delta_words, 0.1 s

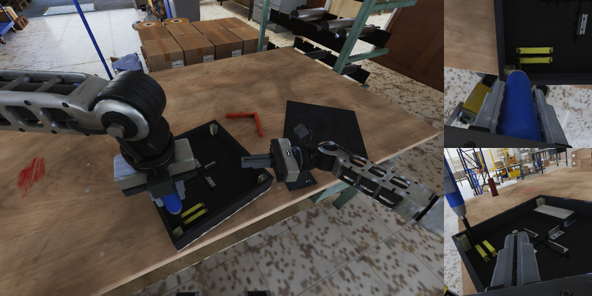R 63 393 301, -100 10 -1, -1 0 100, 2. L -101 333 173, 0 100 0, 94 1 35, 31. Base. Head -1 48. Camera 1272, 0 75 67, 100 0 0

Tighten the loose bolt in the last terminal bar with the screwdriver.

R right 0 close 2 L down 4 tipaway 0 close 31 B500500500
